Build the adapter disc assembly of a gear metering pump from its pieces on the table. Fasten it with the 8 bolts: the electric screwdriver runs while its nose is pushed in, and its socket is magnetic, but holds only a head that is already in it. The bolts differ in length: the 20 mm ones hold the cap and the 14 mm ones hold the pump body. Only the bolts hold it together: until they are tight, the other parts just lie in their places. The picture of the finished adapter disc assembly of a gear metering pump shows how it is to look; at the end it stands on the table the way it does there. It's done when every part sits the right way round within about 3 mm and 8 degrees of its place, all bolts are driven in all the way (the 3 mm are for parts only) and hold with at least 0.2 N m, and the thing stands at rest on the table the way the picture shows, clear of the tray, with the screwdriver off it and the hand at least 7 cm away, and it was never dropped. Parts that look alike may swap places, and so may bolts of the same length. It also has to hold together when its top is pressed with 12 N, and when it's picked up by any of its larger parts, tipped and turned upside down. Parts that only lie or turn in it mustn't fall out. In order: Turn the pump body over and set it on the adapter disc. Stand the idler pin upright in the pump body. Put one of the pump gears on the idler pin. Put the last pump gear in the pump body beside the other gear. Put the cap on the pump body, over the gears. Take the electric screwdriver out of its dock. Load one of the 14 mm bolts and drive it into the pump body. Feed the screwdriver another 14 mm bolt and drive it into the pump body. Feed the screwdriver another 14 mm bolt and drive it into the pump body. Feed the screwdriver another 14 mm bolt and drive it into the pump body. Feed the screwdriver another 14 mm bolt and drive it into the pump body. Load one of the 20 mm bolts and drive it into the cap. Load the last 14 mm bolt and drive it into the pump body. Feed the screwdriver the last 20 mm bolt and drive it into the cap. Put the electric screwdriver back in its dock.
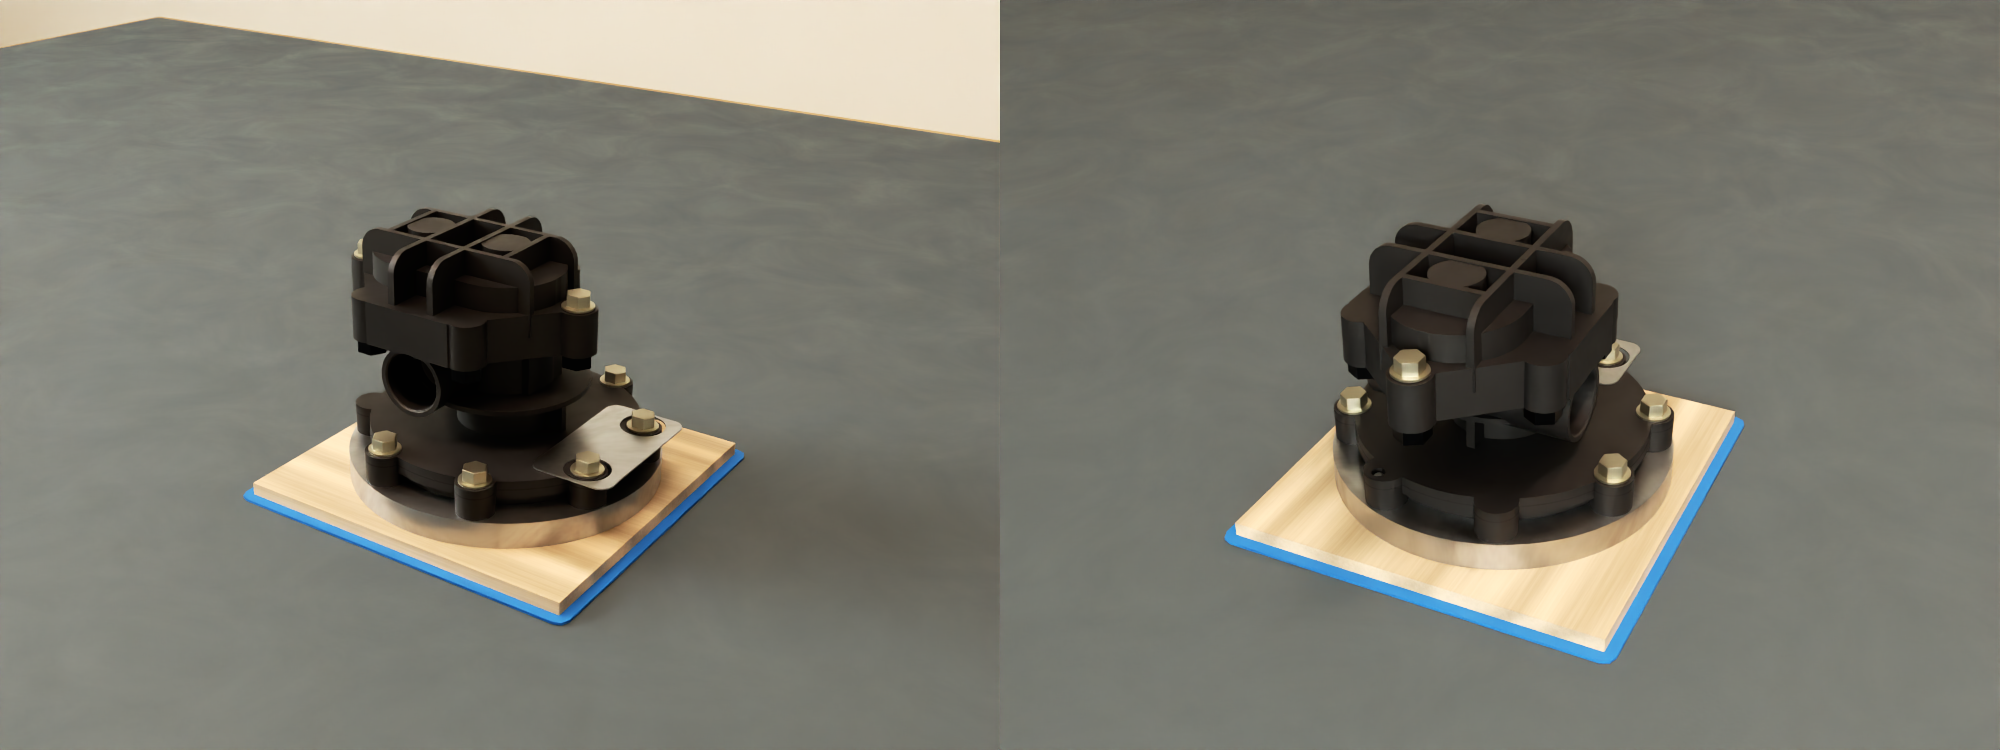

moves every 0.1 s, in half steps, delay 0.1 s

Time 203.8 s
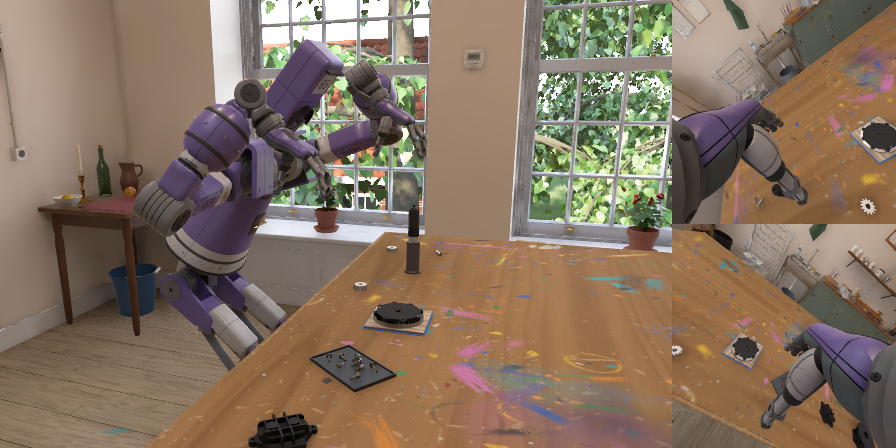C513 R484546531501600500594499465096t515488623i521606624m504606625r487607622e414551518 L544532592500600500407500536096t515512623i521394624m504394625r487393622e543518663

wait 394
B500499500
B500497500
B499495500
B499493500
B499490500
B499488500
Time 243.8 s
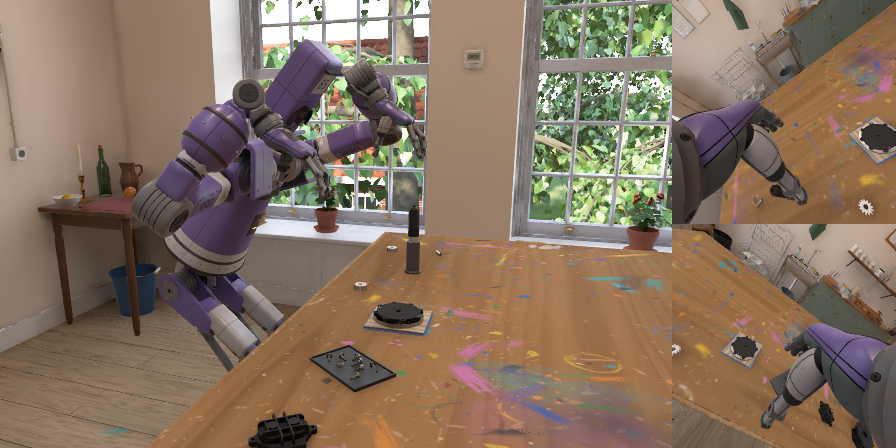C513 R483545529501600500594499465096t515488623i521606624m504606625r487607622e413551516 L543532590500600500407500536096t515512623i521394624m504394625r487393622e543518662

B498486500
B498484501
B498482501
B498480500
B497478500
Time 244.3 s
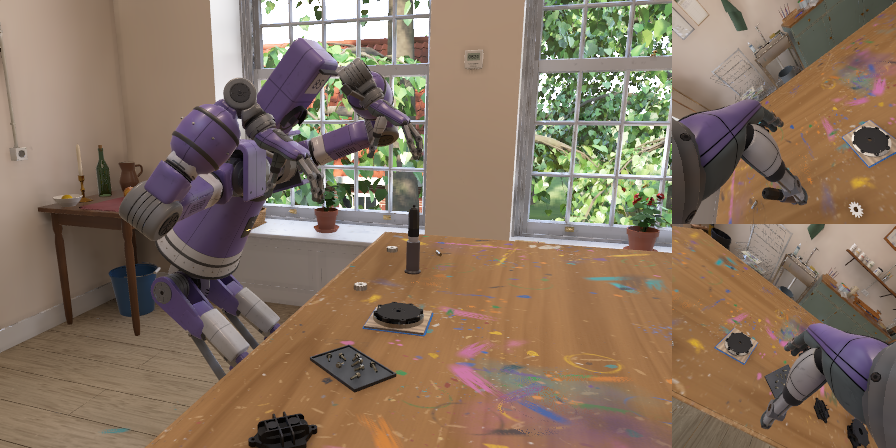C513 R479545522501600500594499465096t515488623i521606624m504606625r487607622e409551509 L539532583500600500406500535096t515512623i521394624m504394625r487393622e539518655

B497476500
B497474501
B497473501
B497471501
B497470500
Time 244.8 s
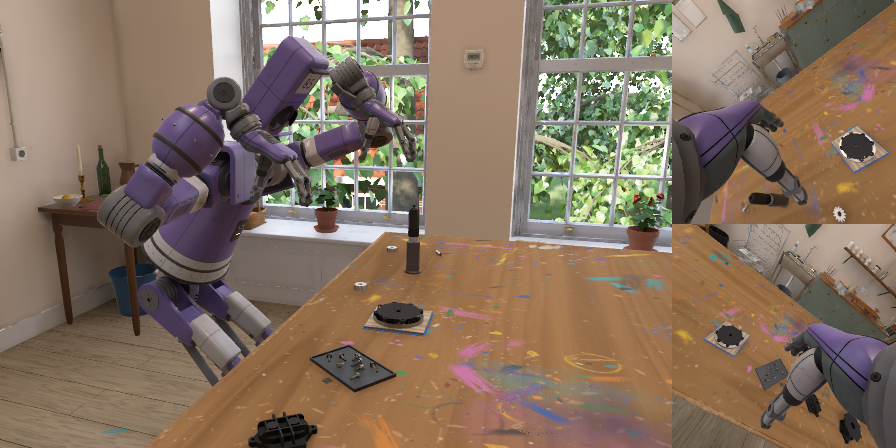C513 R473546510501600500594499465096t515488623i521606624m504606625r487607622e403551497 L533532571500600500406500535096t515512623i521394624m504394625r487393622e532518643

B496468500
B496466500
B496465501
B496464501
B496464501
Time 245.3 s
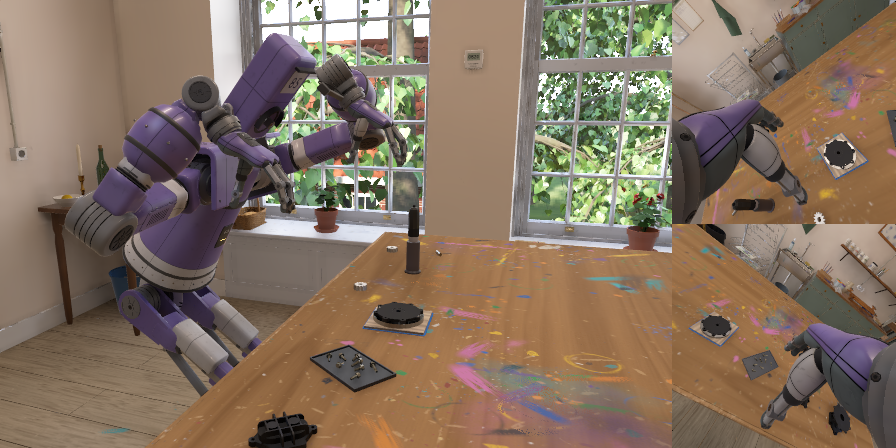C513 R465545494501600500594499465096t515488623i521606624m504606625r487607622e395551481 L525532555500600500406500535096t515512623i521394624m504394625r487393622e524518627

B496463501
B495461501
B495461500
B495460500
B496460501
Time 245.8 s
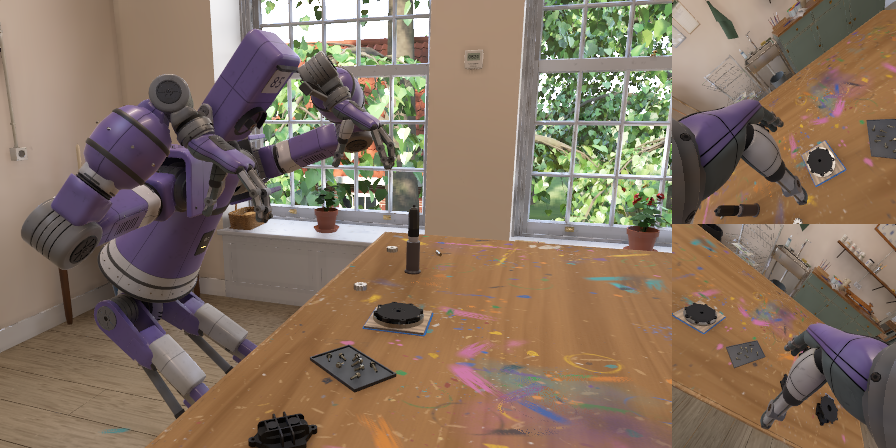C513 R456546475501600500594499465096t515488623i521606624m504606625r487607622e386551463 L515532537500600500406500535096t515512623i521394624m504394625r487393622e515518609

B496460501
B495461501
B495459501
B495459501
B495460500
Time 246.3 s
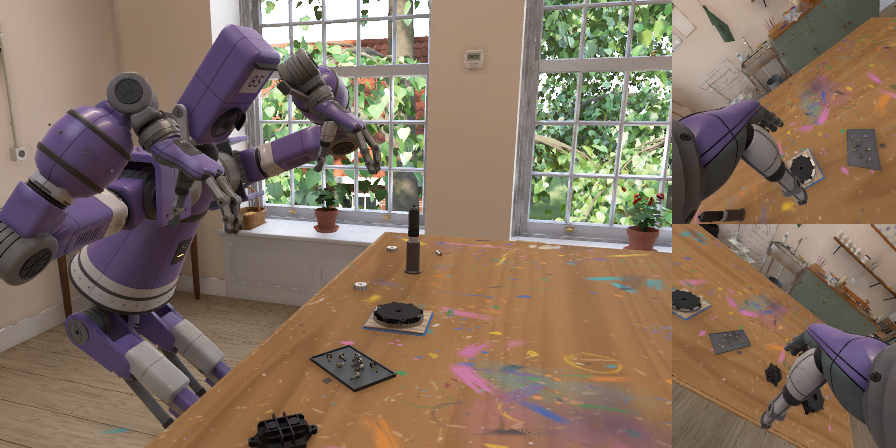C513 R447545456501600500594499466096t515488623i521606624m504606625r487607622e377551443 L506532518500600500406500535096t515512623i521394624m504394625r487393622e505518590

B496461500
B496461501
B496462501
B495462501
B495462501
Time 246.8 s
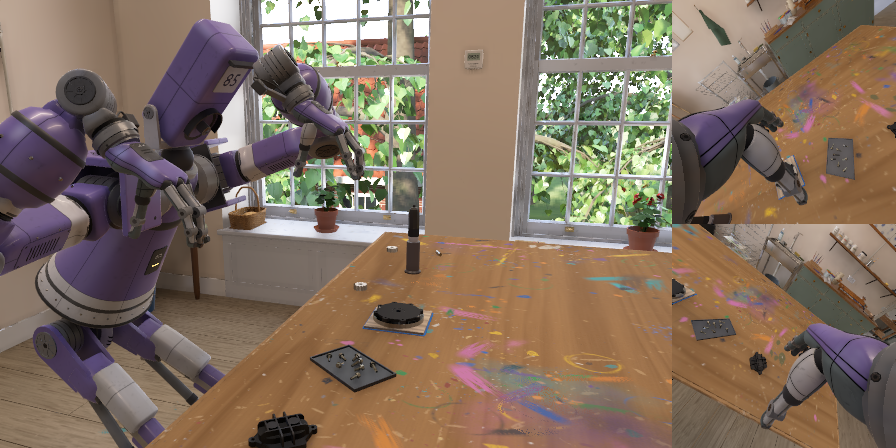C513 R437546437501600500594499466096t515488623i521606624m504606625r487607622e367551423 L496532499500600500406500534096t515512623i521394624m504394625r487393622e495518571

B496463501
B496465500
B496467500
B496468501
B497469501
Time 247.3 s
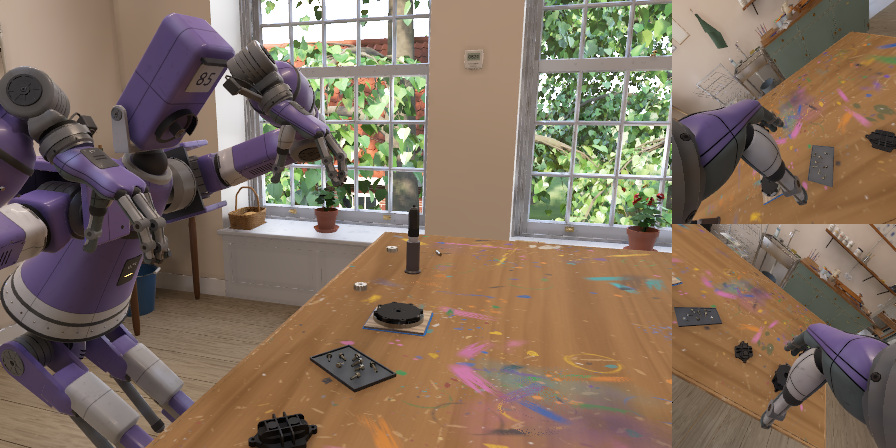C513 R429546419501600500594499466096t515488623i521606624m504606625r487607622e358551406 L487532481500600500406500534096t515512623i521394624m504394625r487393622e486518553

B497471500
B497472500
B497473501
B497475501
B497477500
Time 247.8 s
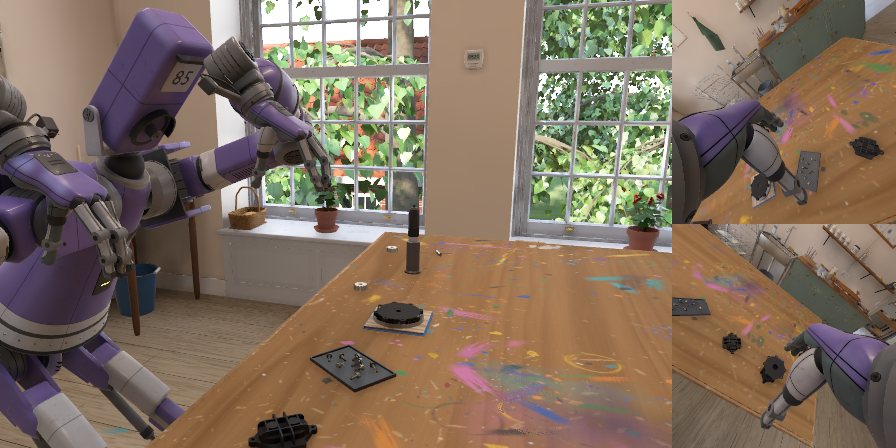C513 R422546405501600500594499466096t515488623i521606624m504606625r487607622e352551391 L480532467500600500406500534096t515512623i521394624m504394625r487393622e479518539

B497479500
B498481500
B498484500
B498486500
B499487501
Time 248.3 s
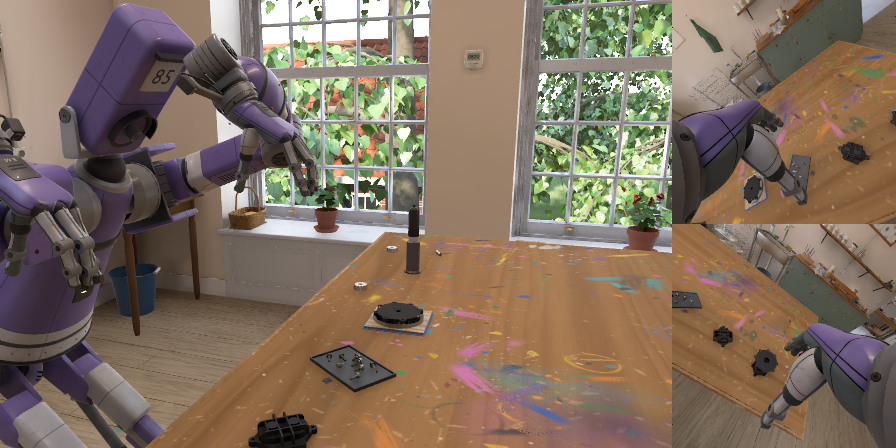C513 R417546395501600500594499466096t515488623i521606624m504606625r487607622e347551381 L475532457500600500406500534096t515512623i521394624m504394625r487393622e474518529

B499489501
B499491500
B499494500
B500496500
hold
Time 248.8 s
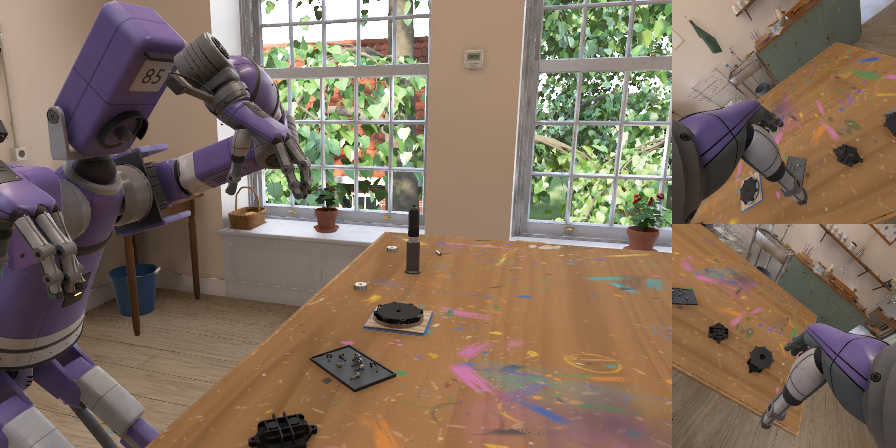C513 R415546390501600500594499466096t515488623i521606624m504606625r487607622e345551376 L473532452500600500406500534096t515512623i521394624m504394625r487393622e472518524

hold
hold
hold
hold
hold
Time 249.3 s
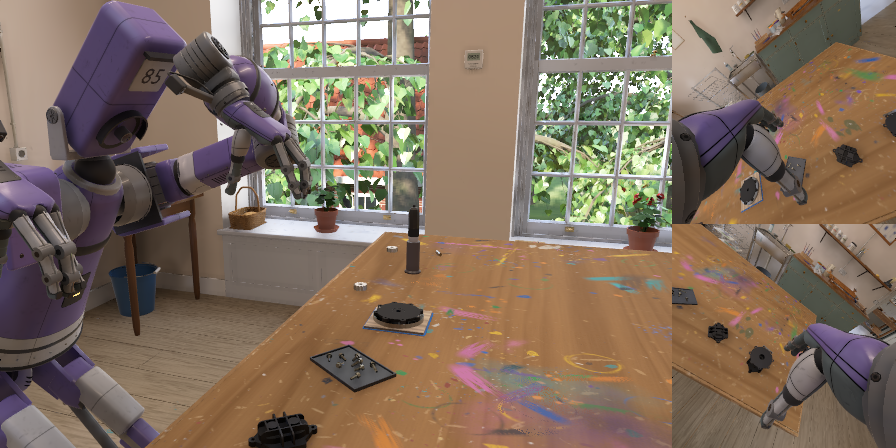C513 R415546390501600500594499466096t515488623i521606624m504606625r487607622e345551376 L473532452500600500406500534096t515512623i521394624m504394625r487393622e472518524

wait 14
Ri501500500r500494501
Ri502500500m501500500r500467498
Rm502500500r502438474
Rr502445453
Ri501500500r504470450
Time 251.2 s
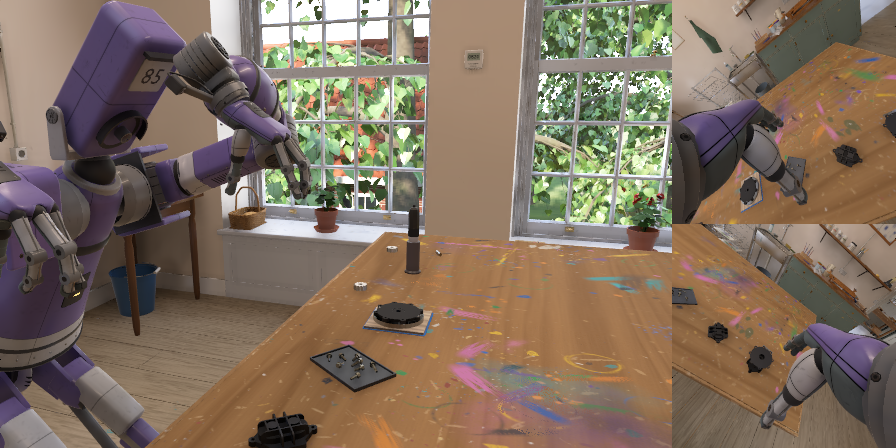C513 R415546390501600500594499466096t515488623i523605624m505606625r487556609e345551376 L473532452500600500406500534096t515512623i521394624m504394625r487393622e472518524

Rr502493472
hold
Rr500500495
hold
hold
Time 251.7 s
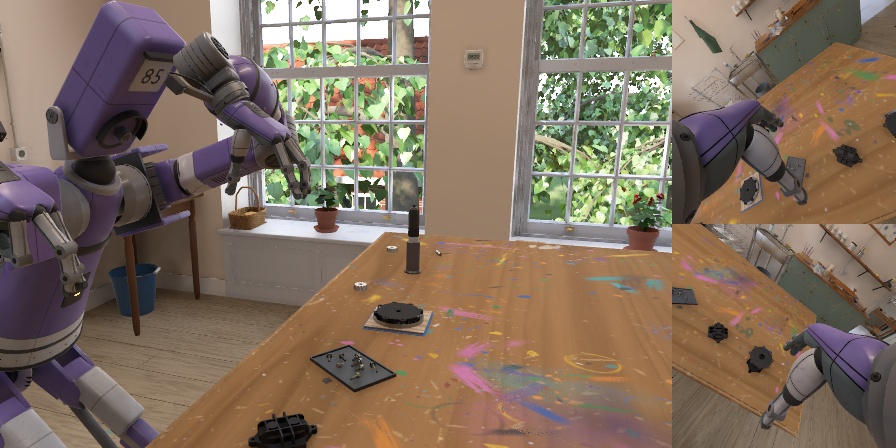C513 R415546390501600500594499466096t515488623i524605624m506606625r490540568e345551376 L473532452500600500406500534096t515512623i521394624m504394625r487393622e472518524

R503500499
R506502496503500499500
R511504493505498497500
R516506490507498498500e511512499
R520508490507498498500
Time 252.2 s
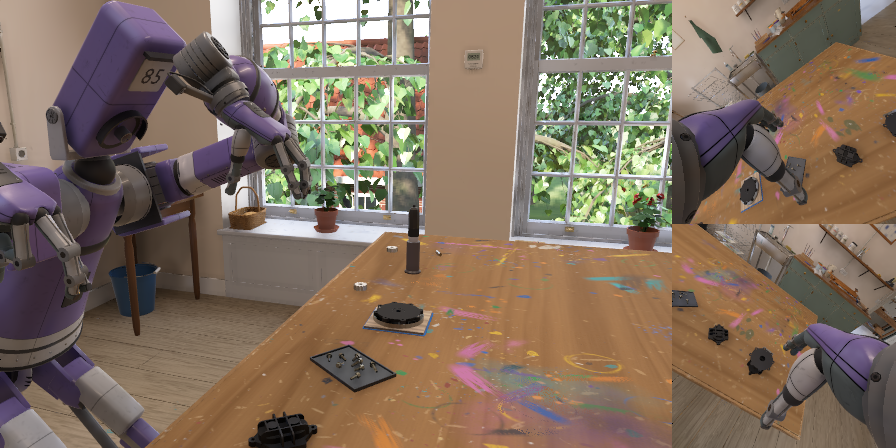C513 R416546389502600503594499467096t515488623i524605624m506606625r490540566e345552376 L473532452500600500406500534096t515512623i521394624m504394625r487393622e472518524

R525508487508498496500e516514497
R530512487508496496500e520518496
R536510487508496494500e523516495
R540512486508494496500e525514495
R544516487508494496500e530516497
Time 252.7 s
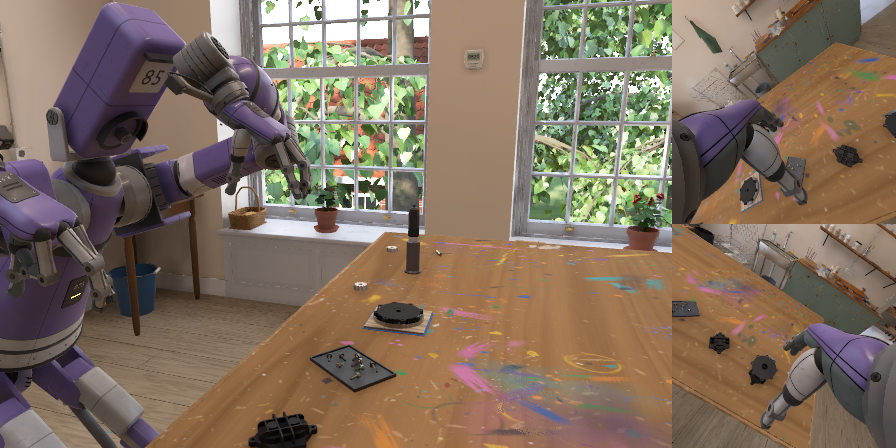C513 R425549386504599510596499470096t515488623i524605624m506606625r490540566e349555375 L473532452500600500406500534096t515512623i521394624m504394625r487393622e471519524

R548516488508494496500e533516496
R556518491508492496500e537514495
R559518492505492497500e541508497
R561516495501492496500
R562516497501492498500
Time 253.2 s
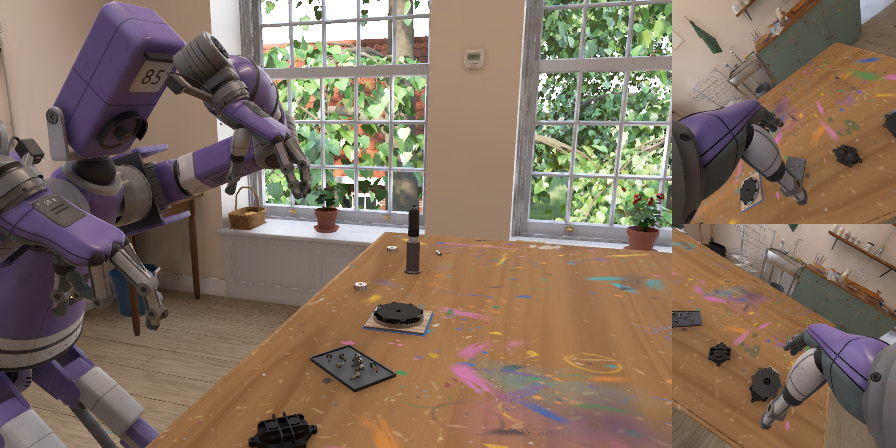C513 R439553383505598517597499477096t515488623i524605624m506606625r490540566e358558374 L473531452500600500406500534096t515512623i521394624m504394625r487393622e471518524

R562516497498492499500e545498498
R561514499496490499500e543492497
R557512500494492500500e539488498
R554510501491494501500e536484499
R551508500491494501500e532480500
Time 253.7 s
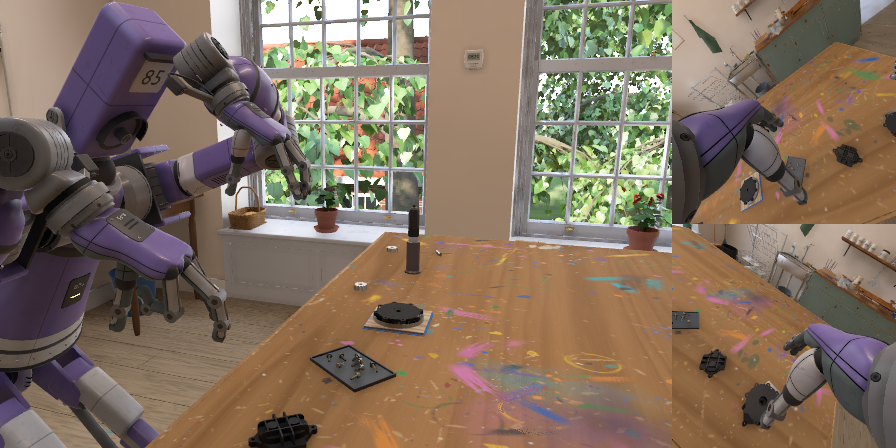C513 R455557382503599514599499485096t515488623i524605624m506606625r490540566e371557373 L473532452500600500406500534096t515512623i521394624m504394625r487393622e471519524

R545508498491494501500e527480501
R539506496489494501500e525480502
R535504497489496501500e521480501
R528502497489498501500e516482501
R522500497492498499500
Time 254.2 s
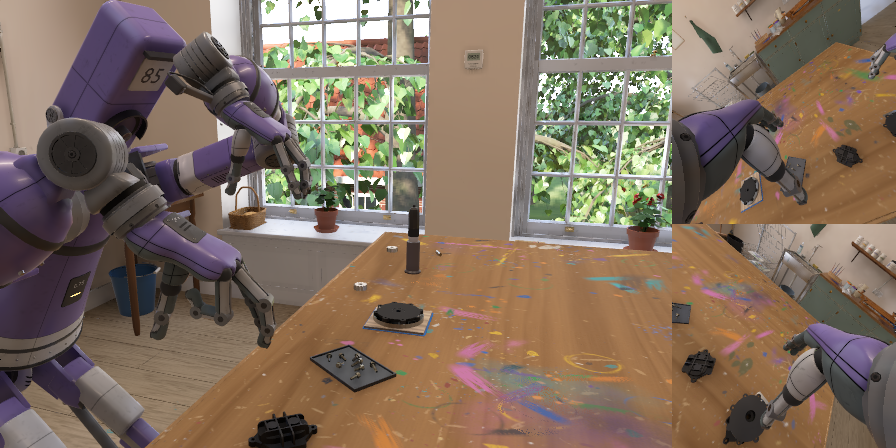C513 R466559381501600505600500490096t515488623i524605624m506606625r490540566e379551373 L473532452500600500406500534096t515512623i521394624m504394625r487393622e472518524

R516500497494498500500e508486501
R509504497496500501500
R505498497496500499500
R503498499
hold
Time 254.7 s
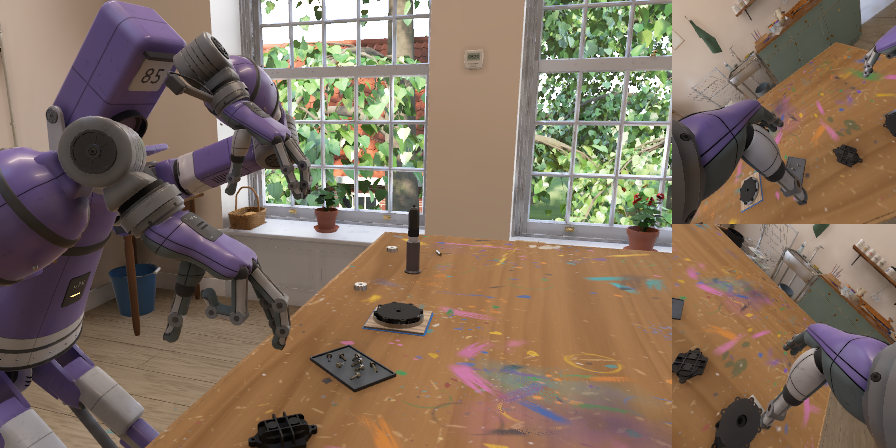C513 R470559380501600500600499492096t515488623i524605624m506606625r490540566e382548374 L473532452500600500406500534096t515512623i521394624m504394625r487393622e472518524

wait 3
R500502500t500502501i500496501m500498500
R501514498499496502500t500505501m500495500
R499532496499492504500t500506501i500494501m500493500
R500552494500486506500t500510501i500491500m500489500
R503570490499482508500i500488500m500488500
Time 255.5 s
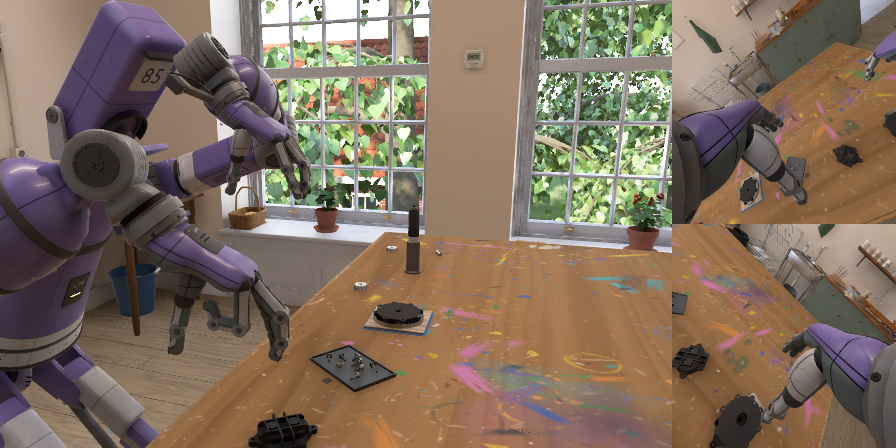C513 R470564380499600499600501496091t515493624i524599626m506600625r490540566e381549374 L473532452500600500406500534096t515512623i521394624m504394625r487393622e472518524

R504580487499478510500t500511500i500489500m500488500
R505584485499476510500t500511500i500489500m500488500
R501584485499476510500t500511500i500490500m501489500e499518502
R498586487499476510500t500509500i500496500m501495500
R500576487499480508500t500503500i500496500m500496500
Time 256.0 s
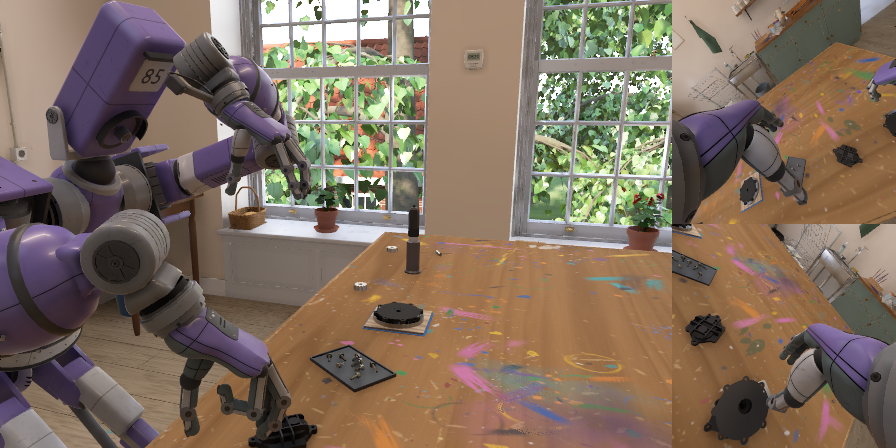C513 R470586376490599497598511517057t515510625i524581626m506582625r490540566e381555374 L473532452500600500406500534096t515512623i521394624m504394625r487393622e472518524

R504570489499482508500t500503500i500498500
R503556490499484508500
R500538494501490504500t500512499i500494500m500494499r500500498
R499522497499494502500t501520497i499490499m500490498r500500497
Rt500499500i500501500m500501500r500500501
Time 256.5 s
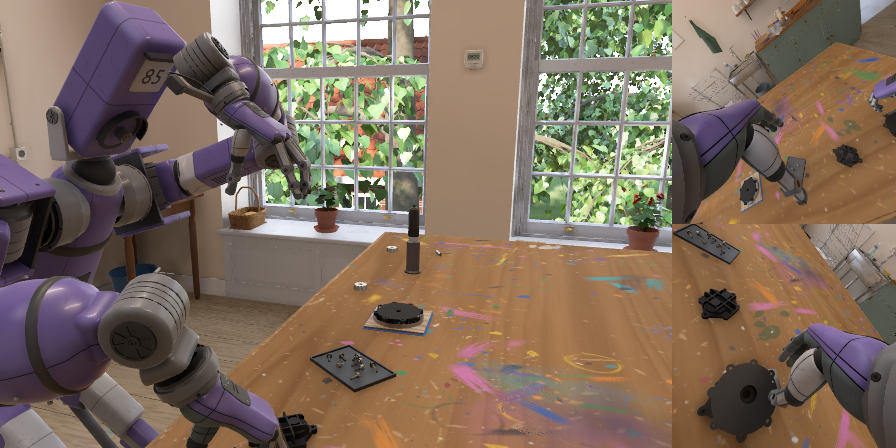C513 R470601373484599495594517531043t515519624i524577626m506576625r490541565e384560376 L473532452500600500406500534096t515512623i521394624m504394625r487393622e471518524

Rr500500502
hold
hold
hold
hold
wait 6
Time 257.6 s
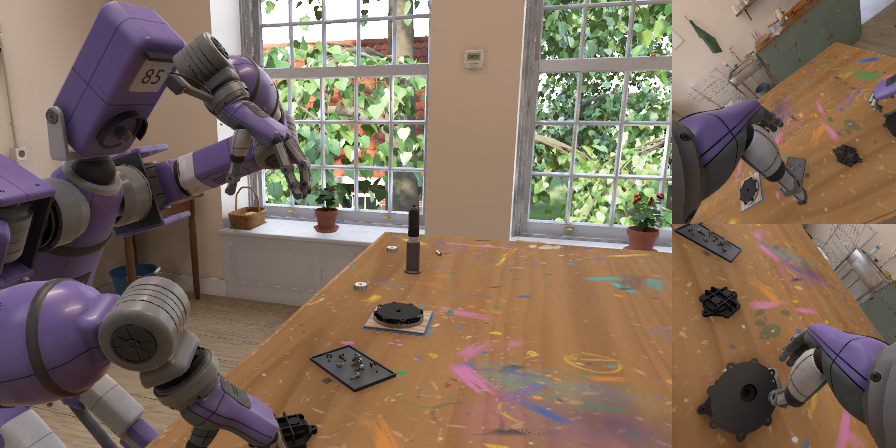C513 R470601373484599495594517531049t515515625i524579626m506579625r490541566e384561376 L473532452500600500406500534096t515512623i521394624m504394625r487393622e471518524

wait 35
R499502502
R494508511
R487516519
R486526525
R487532525
R492532516
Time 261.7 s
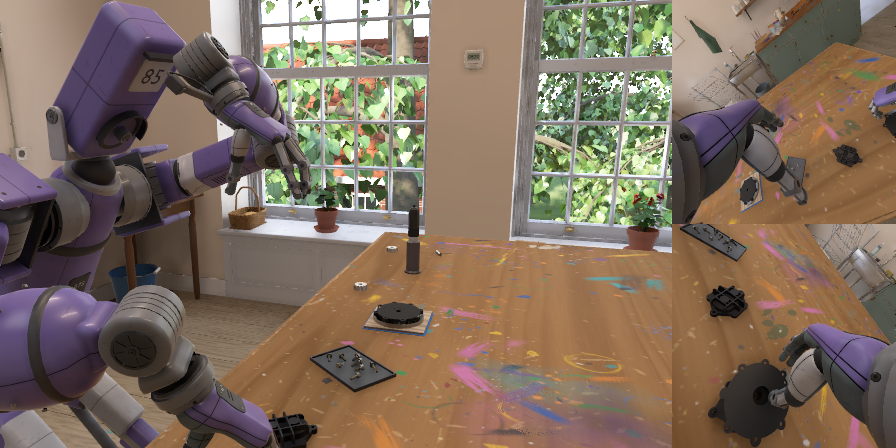C513 R468605378484599495594517531049t515515625i524579626m506579625r490541566e381562375 L473532452500600500406500534096t515512623i521394624m504394625r487393622e471518524

R498532508
R499528502
R500518500t500503500i500497500m500497500
R498510499498500506500t500506500i500498500m500498500
R496506499496500511500t500511498i500496499m500496499r500500497
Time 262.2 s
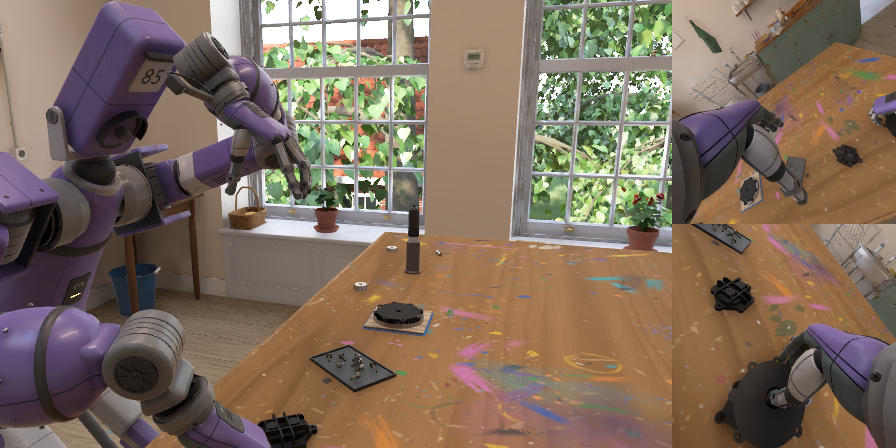C513 R467612379483598495593518531047t515516625i524578626m506578625r490541566e380564376 L473532452500600500406500534096t515512623i521394624m504394625r487393622e471518524

R496502499496500513500t501516497i499493499m500494499
R494502498496500513500t501515497i499492499m500493499r500500497
R496500499496498513500t501514497i500493499m500493499r500500497
R496500499496498513500t500506499i500497500m500497499r500500497
R496500499494500513500t500506498i500497499m500498499r500500497
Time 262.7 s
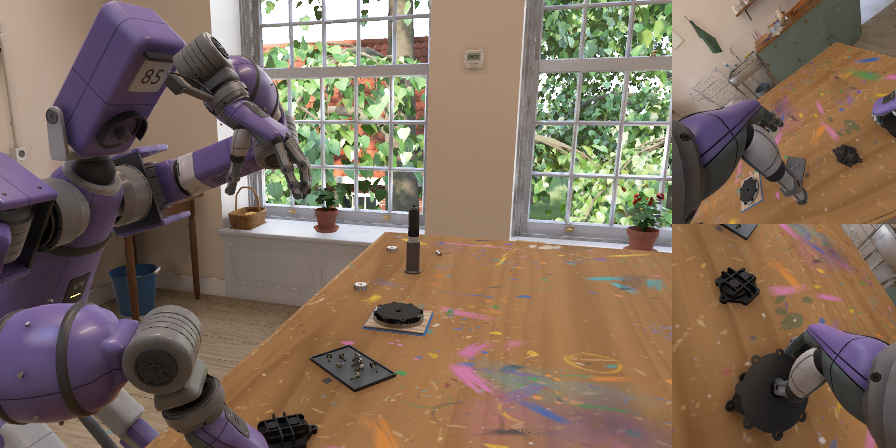C513 R465613379471595491590530531021t516533622i523569624m506569624r490541562e384564377 L473532452500600500406500534096t515512623i521394624m504394625r487393622e471518524

R496500499494500511500t501506498r500500497
R498500499498500508500t501510498i499491499m500493499
Rr500501497
Rt501509498
Rt501512496i500491498m500494499
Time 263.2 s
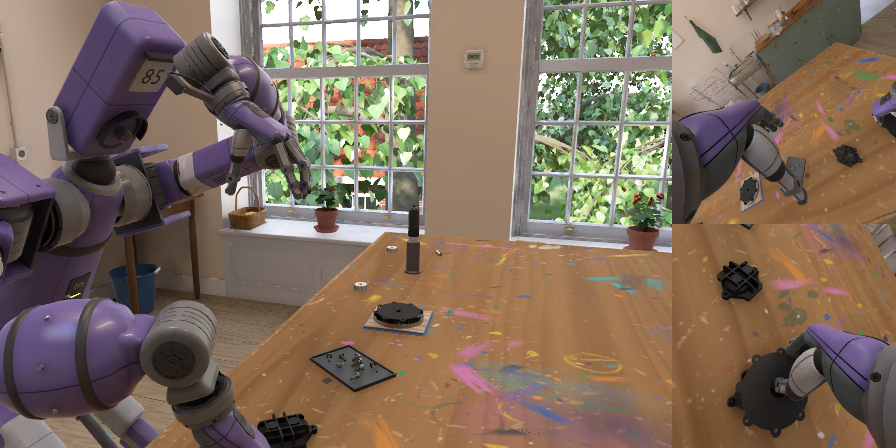C513 R464613378465593488588537530017t516534622i523567625m506566623r490541558e388564377 L473532452500600500406500534096t515512623i521394624m504394625r487393622e471518524

R498500499t502513496r500501499
Rt502514496m500494499
Rr499501499
hold
Rm499493498
hold
Rt502515495
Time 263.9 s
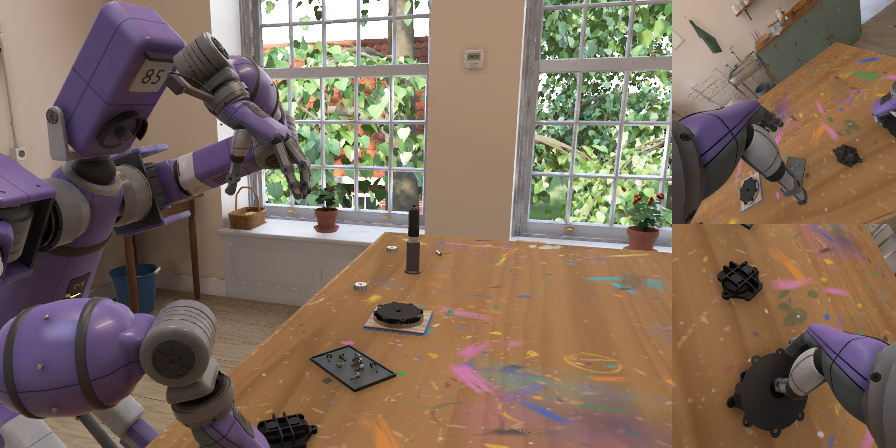C513 R464613378465593488588537530016t516534623i524566625m506565624r489543556e388564377 L473532452500600500406500534096t515512623i521394624m504394625r487393622e471518524

Rm500494498
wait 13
Rt503515495
hold
hold
hold
Ri498492498
hold
hold
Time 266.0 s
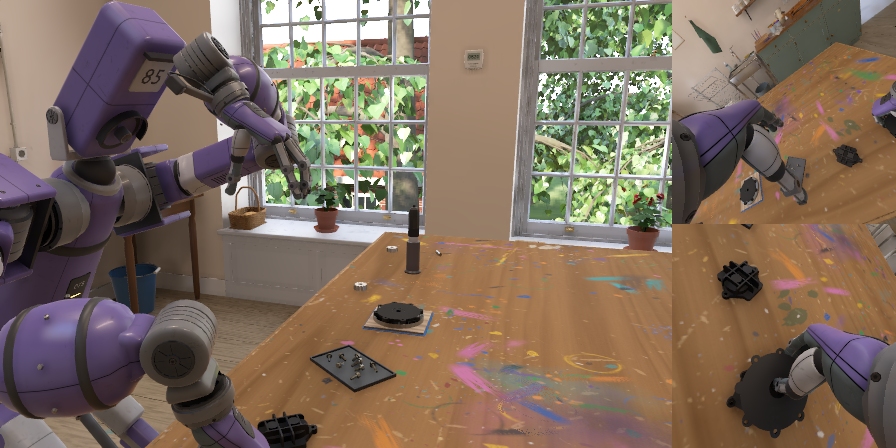C513 R464613378465593488588537530016t516534623i524566625m506565624r489543556e388564377 L473532452500600500406500534096t515512623i521394624m504394625r487393622e471518524

hold
hold
hold
hold
hold
hold
Rm500493497
hold
hold
Rm500494498
hold
hold
Ri499492499
hold
hold
Rt502516494i499492498
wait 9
Lr500504501
Li501500500m501500500r500524499
Li502500500m502500500r501558481
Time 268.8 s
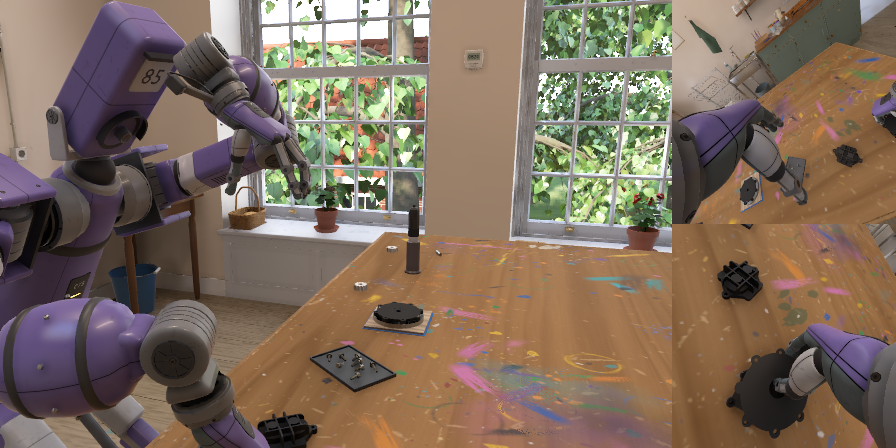C513 R464613378465593488588537530016t516534623i523566625m507564624r489543556e388564377 L473532452500600500406500534096t515512623i521394624m504394625r488396622e471518524

Li502500500r502560455
Lr503538450
Lr502511466
Lr501501485
hold
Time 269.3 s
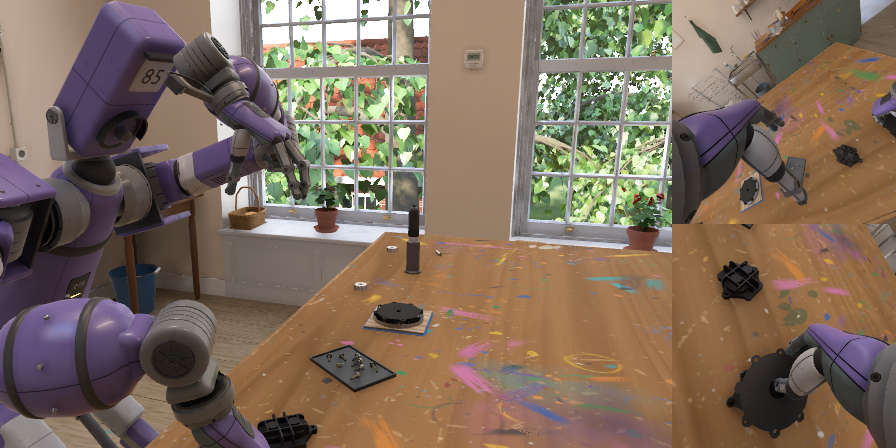C513 R464613378465593488588537530016t516534623i523566625m507564624r489543556e388564377 L473532452500600500406500534096t515512623i523394624m506394625r490460570e471518524

Lr500500497
hold
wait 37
R500496500 L502502501497500501500
R500478500e499486496 L508510502492502506500e507504523
R501462503503502499500 L513518504486506510500e511508544
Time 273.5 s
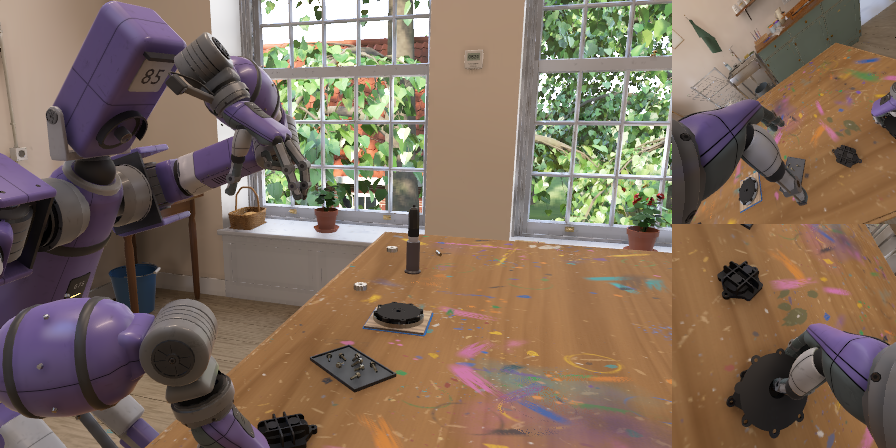C513 R464612378465593488588537530016t516534623i523566625m506564624r489543556e388564377 L473532452499600498406500534096t515512623i523394624m506394625r490460566e472519524

R505458510508508494500 L520526509480508517500e517520558
R507466517516516490500 L524534510474508521500e520538568
R510476522521520488500 L527540509470510522500
R508482526523522487500 L529540509470510522500
R510482528526524485500 L529538509470510520500
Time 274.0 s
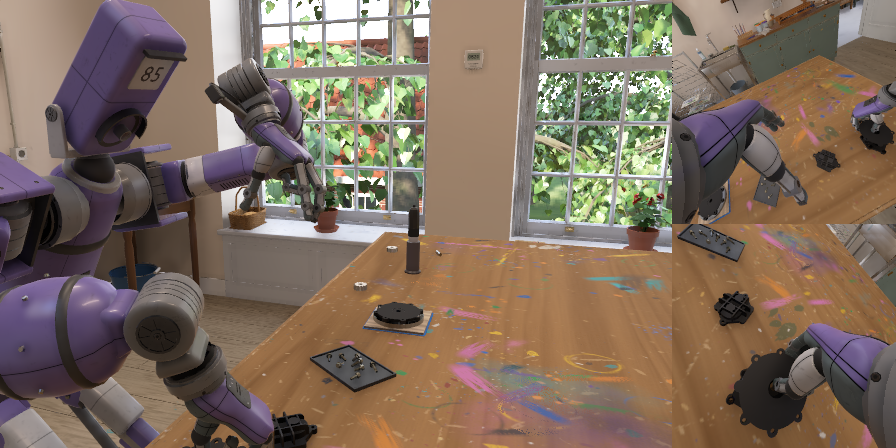C513 R466603383472596504594527523016t517534623i523566625m506564624r489543556e385560376 L479541453482596477410493542096t515512623i523394624m506394625r490460566e476527539

R510482527525524487500 L527536509468510519500
R510484527527522488500i500493498 L526538511468508519500e500584551
R510484528527522488500 L528540511468508519500
R508486528528524490500 L527540509467508518500
R508486528528522492500t502517494 L525536508467508517500
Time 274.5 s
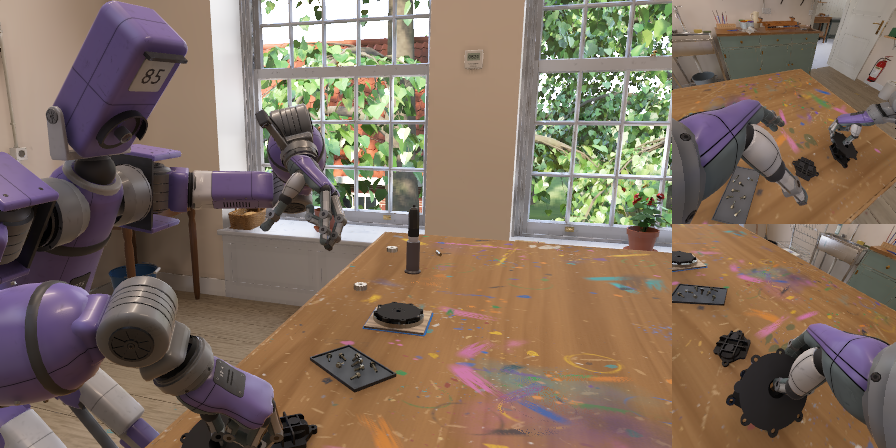C513 R469599392487594532599512506016t517534623i524566625m507564624r489543556e379562375 L486550455463580454415491552096t515512623i523394624m506394625r490460566e477548553

R508488528530522493500 L527540509467508518500
R510486528529522495500 L527540509467506518500
R510486528529520495500 L525542508467506517500
R510486527531520495500 L523540507467506517500
R510486527530520497500 L523540506467506517500
